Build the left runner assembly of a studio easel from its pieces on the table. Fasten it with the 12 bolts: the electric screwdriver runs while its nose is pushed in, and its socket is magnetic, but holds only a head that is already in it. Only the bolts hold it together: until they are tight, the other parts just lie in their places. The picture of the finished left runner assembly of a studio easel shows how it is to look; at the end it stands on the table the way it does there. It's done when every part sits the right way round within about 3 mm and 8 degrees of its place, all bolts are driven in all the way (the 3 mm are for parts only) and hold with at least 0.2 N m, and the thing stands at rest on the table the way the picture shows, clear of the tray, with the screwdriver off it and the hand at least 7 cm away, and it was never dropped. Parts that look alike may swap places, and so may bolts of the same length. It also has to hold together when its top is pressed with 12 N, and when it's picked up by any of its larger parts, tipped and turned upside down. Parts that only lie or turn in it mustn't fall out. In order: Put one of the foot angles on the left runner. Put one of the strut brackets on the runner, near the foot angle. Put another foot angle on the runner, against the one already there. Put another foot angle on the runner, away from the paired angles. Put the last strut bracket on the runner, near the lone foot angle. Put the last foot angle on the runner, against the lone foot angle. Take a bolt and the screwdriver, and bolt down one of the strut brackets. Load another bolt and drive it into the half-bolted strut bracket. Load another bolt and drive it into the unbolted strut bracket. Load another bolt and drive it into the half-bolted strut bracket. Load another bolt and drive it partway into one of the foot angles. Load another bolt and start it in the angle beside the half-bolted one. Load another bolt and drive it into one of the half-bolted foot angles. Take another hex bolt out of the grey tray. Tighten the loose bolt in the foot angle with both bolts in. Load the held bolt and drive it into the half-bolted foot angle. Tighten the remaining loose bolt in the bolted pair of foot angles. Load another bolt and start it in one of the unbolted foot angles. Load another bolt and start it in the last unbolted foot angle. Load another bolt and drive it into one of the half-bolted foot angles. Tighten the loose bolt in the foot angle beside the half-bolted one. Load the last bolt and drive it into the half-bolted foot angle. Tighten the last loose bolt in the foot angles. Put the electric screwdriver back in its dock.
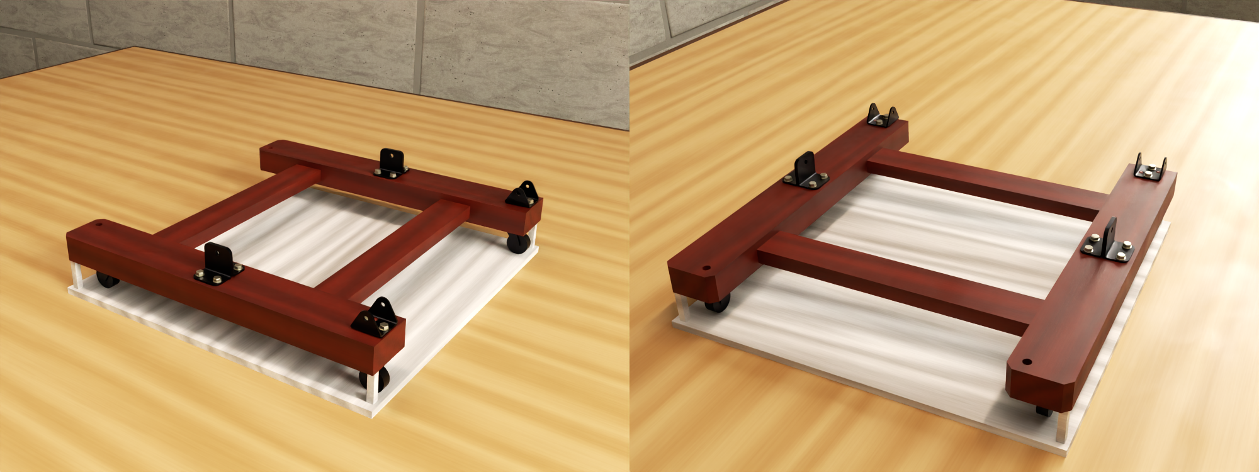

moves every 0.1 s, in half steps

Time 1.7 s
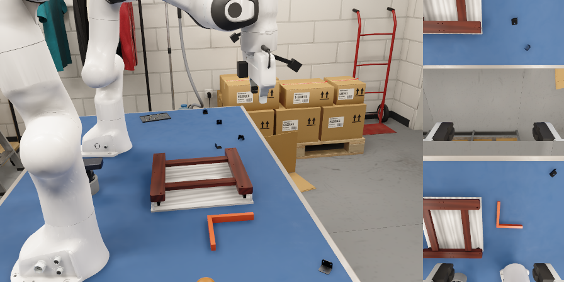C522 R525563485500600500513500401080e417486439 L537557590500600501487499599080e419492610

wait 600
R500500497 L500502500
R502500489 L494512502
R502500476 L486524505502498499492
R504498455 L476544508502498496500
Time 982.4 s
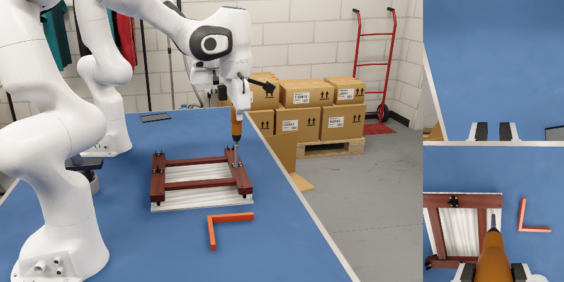C522 R512582502503600501514500401035e409489458 L494604651500600500401500487012e403487613

R487492395
R486494396e446510510
R484494397
R487492398
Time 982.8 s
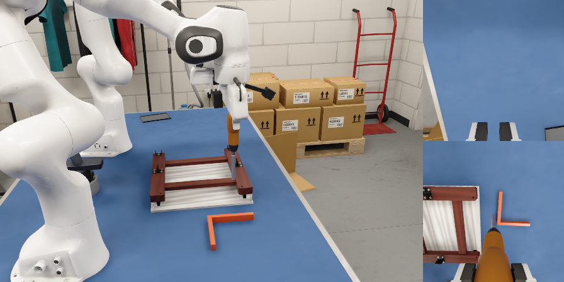C522 R510581483503600501514500401035e397491460 L494604651500600500401500487012e403487613

R488494397
R488494397
R487492395e476508505
R487492395
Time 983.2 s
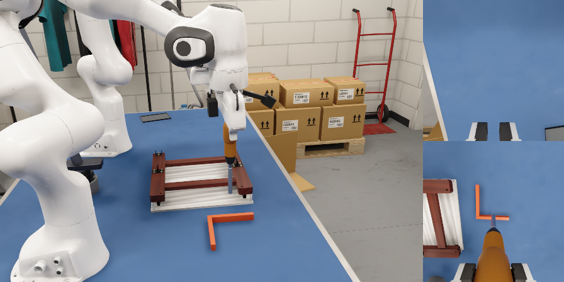C522 R506579458503600501514500401035e391492460 L494604651500600500401500487012e403487613

R488492397499502498500
R488494397
R488494397
R488494397e511498502
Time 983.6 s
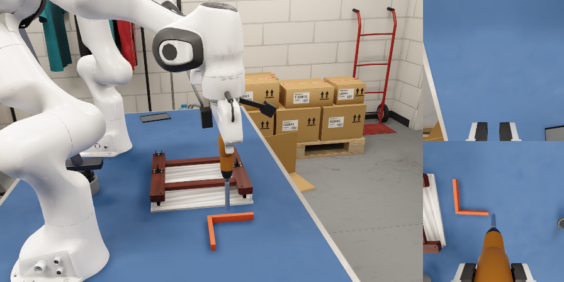C522 R504577436504600501513501401035e389493459 L494604651500600500401500487012e403487613

R487494395
R487494395
R487494395
R487492395
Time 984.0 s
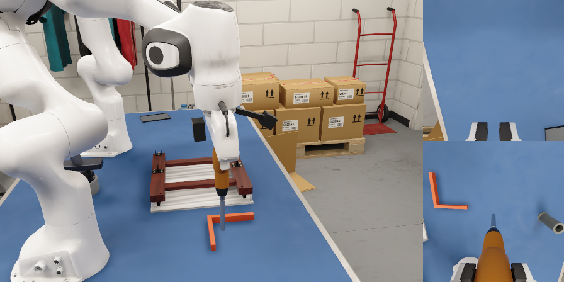C522 R501576417504600501514500401035e392491458 L494604651500600500401500487012e403487613

R484494395e530490490
R484496395
R486496393
R489494394
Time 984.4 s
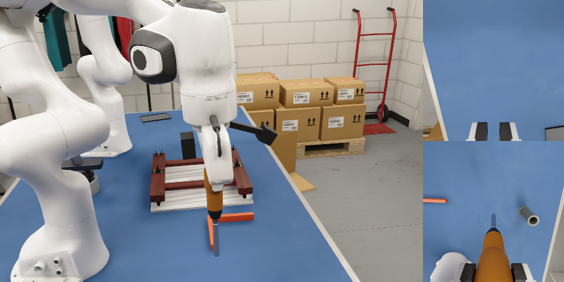C522 R498575393504600501513500401035e398489454 L494604651500600500401500487012e402487613

R490494396
R490496398
R489500401
R490510413
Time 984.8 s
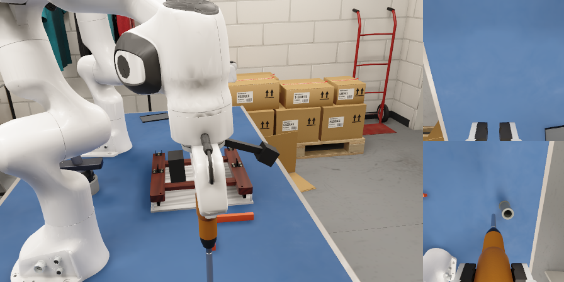C522 R495574372504600501513500401035e405487446 L494604651500600500401500487012e402487613

R492520429
R496524454
R497520472
R499512488
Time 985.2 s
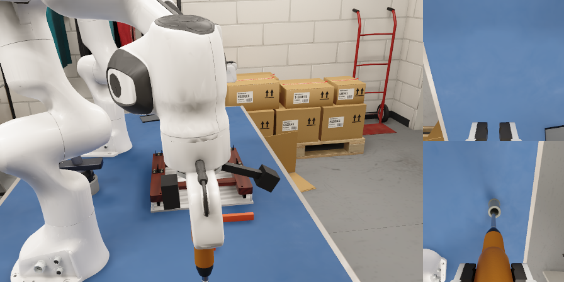C522 R494579363504600500513500401035e410486440 L494604651500600500401500487012e403487613

hold
hold
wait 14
R500502500
R502508499
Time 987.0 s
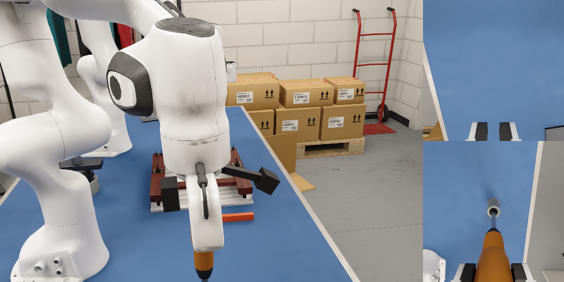C522 R494579363504600500513500401035e411486439 L494604651500600500401500487012e403487613

R502516499
R500524497
R502534499
R503544500
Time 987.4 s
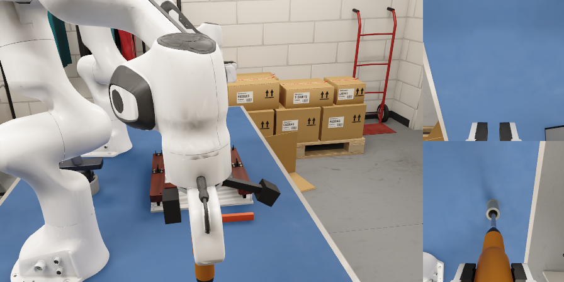C522 R494585362504600500513500401035e413486437 L494604651500600500401500487012e402487613

R501550502
R498552501
R500550500
R502548499
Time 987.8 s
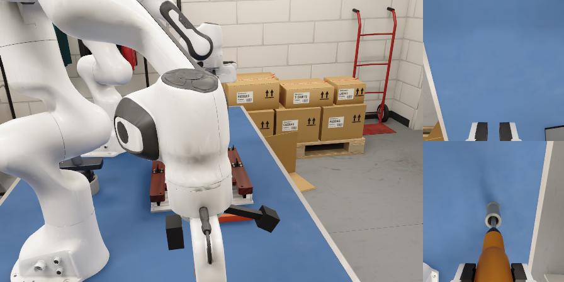C522 R495596363503600500513500401035e417486432 L494604651500600500401500487012e403487613

R502544499
R499536498
R499526498
R499516498
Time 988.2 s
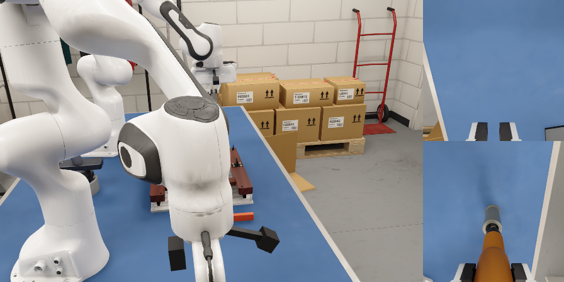C522 R495604362504600500513500401035e421487428 L494604651500600500401500487012e402487613

R500512500
R500508500
R498508501
R498506501
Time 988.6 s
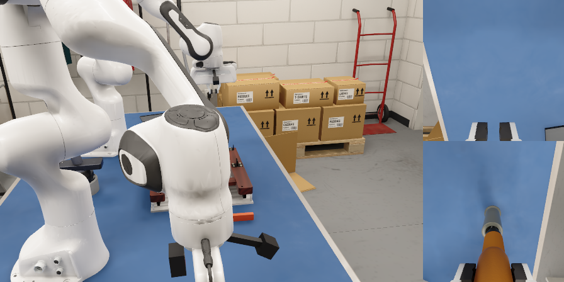C522 R495606362504600500513500401035e422487426 L494604651500600500401500487012e403487613

R500506500
R500504500
R499504498
R499504498
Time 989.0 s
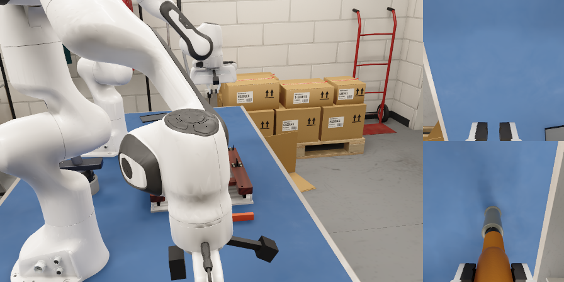C522 R495608362504600500513500401035e423487426 L494604651500600500401500487012e403487613

hold
R502500499
hold
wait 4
R500504497
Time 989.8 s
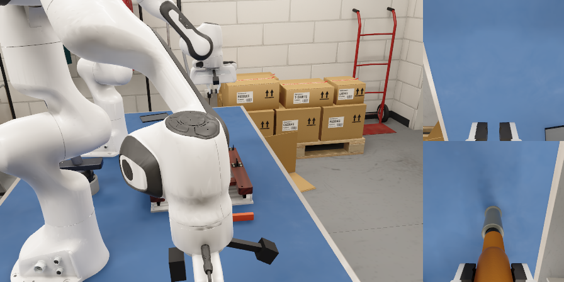C522 R494609362503600501513500401035e424487425 L494604651500600500401500487012e403487613

R500506500
R502506499
R502504499
hold
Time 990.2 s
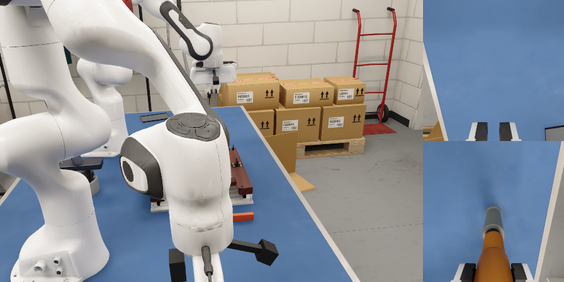C522 R494609363503600501513501401035e424487425 L494604651500600500401500487012e403487613

R502506499499500498523
hold
hold
hold
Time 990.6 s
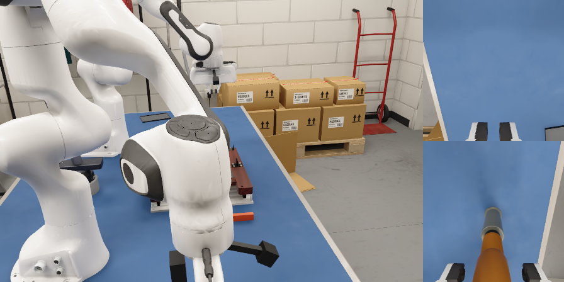C522 R495610362503600501513500401058e424488424 L494604651500600500401500487012e403487613

hold
hold
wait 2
R500496500
R500488500
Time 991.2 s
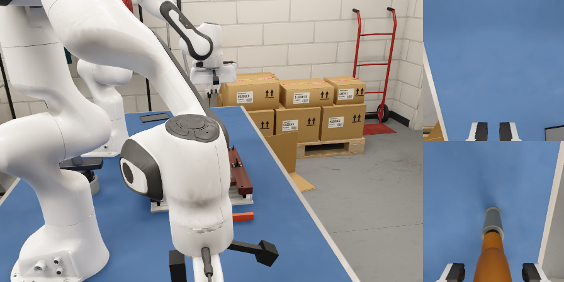C522 R495609362504600500513500401058e424487424 L494604651500600500401500487012e402487613

R500474500
R500460500
R500446500
R500438503
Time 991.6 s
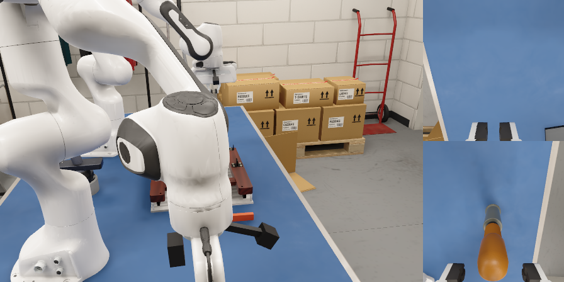C522 R495602362504600500513500401058e420486429 L494604651500600500401500487012e403487613

R500434503e473496537
R501436502
R502448499
R502466499
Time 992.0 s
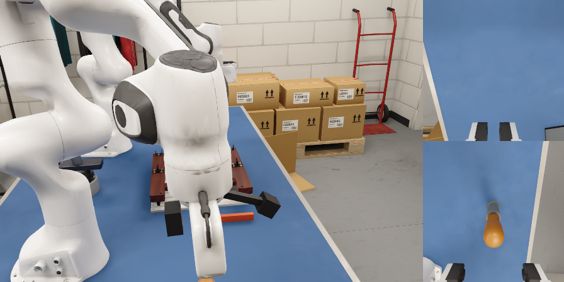C522 R495588363504600500513500401058e415486436 L494604651500600500401500487012e402487613

R502480499
hold
hold
hold
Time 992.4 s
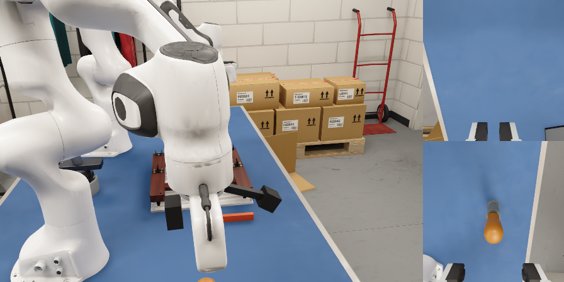C522 R495586363504600500513500401058e414486436 L494604651500600500401500487012e402487613

hold
hold
hold
hold
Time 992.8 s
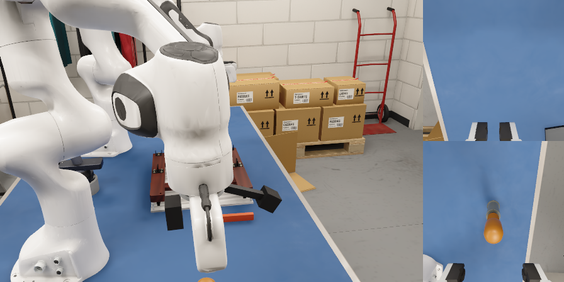C522 R495586363503600500513500401058e414486436 L494604651500600500401500487012e403487613

hold
hold
hold
hold
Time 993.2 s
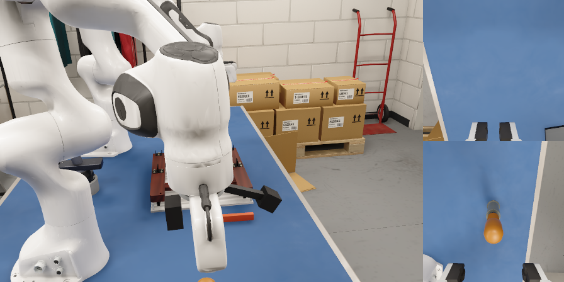C522 R495586363503600500513500401058e414486436 L494604651500600500401500487012e403487613

done
